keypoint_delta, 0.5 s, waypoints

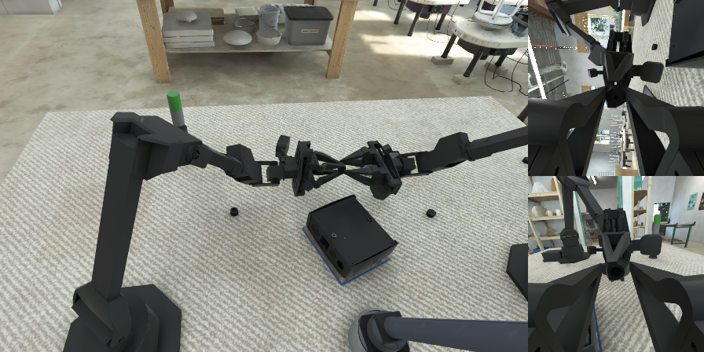R 219 488 495, -99 0 -12, -12 0 99, 32. L 201 488 493, 99 -1 13, 1 100 0, 21. Camera 625, 3 73 68, 100 -5 0

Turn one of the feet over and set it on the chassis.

R497501500499501505501501496 L500500500500496500500505500
